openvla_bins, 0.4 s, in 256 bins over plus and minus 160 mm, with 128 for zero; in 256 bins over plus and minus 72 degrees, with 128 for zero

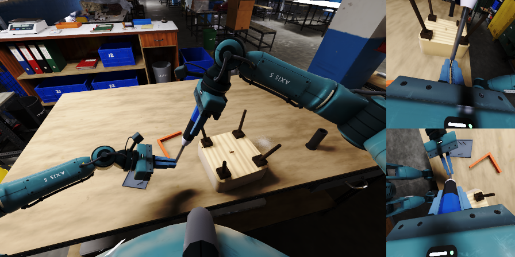R 3 -5 456, -36 73 57, -15 -65 74, 31. L -73 121 552, 88 17 44, 23 67 -71, 6. Base. Head 2 43. Camera 598, 0 -73 -68

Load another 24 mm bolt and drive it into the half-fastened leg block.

147 126 129 129 130 126 1 101 139 132 120 116 138 19 128 128 128 128 128
